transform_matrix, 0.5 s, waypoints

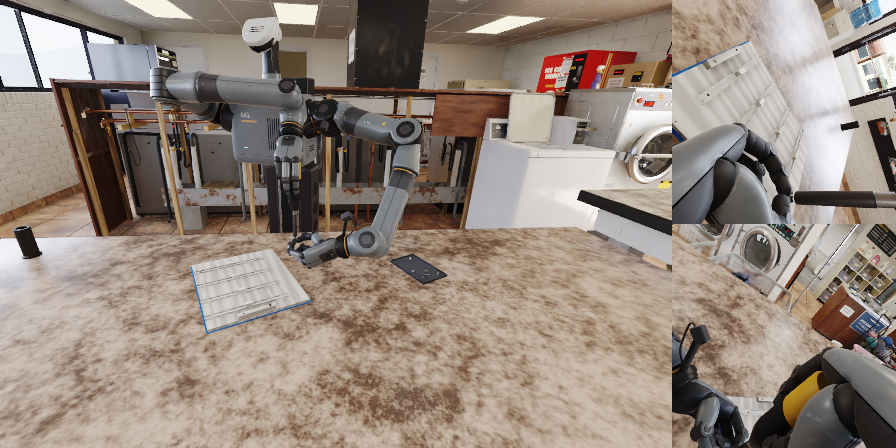R 406 220 1017, 4 3 -100, 98 19 5, 27, tips 18 27 123, 26 70 124, 6 69 124, -14 42 56. L 409 218 861, -53 -85 3, -72 46 53, 0, tips 17 -39 107, 24 -51 109, 6 -44 70, -13 -41 62. Base. Camera 1150 526 1245, -90 -23 -38, -26 97 2
right matrix: -0.187 0.981 0.044 0.406 0.982 0.185 0.031 0.220 0.022 0.049 -0.999 1.017; gripper: 0.027; thumb: 0.018 0.027 0.123; index: 0.026 0.070 0.124; middle: 0.006 0.069 0.124; ring: -0.014 0.042 0.056
left matrix: 0.461 -0.715 -0.525 0.409 -0.254 0.460 -0.850 0.218 0.850 0.526 0.030 0.861; gripper: 0.000; thumb: 0.017 -0.039 0.107; index: 0.024 -0.051 0.109; middle: 0.006 -0.044 0.070; ring: -0.013 -0.041 0.062
base: 0.000 0.000 0.000

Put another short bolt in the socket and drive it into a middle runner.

right matrix: -0.186 0.982 0.045 0.410 0.982 0.184 0.031 0.218 0.023 0.050 -0.998 1.028; gripper: 0.011; thumb: 0.022 0.060 0.110; index: 0.026 0.054 0.120; middle: 0.005 0.053 0.117; ring: -0.013 0.042 0.056
left matrix: 0.461 -0.715 -0.525 0.409 -0.256 0.460 -0.851 0.218 0.850 0.526 0.029 0.861; thumb: 0.018 -0.040 0.106; index: 0.024 -0.049 0.107; ring: -0.013 -0.041 0.063
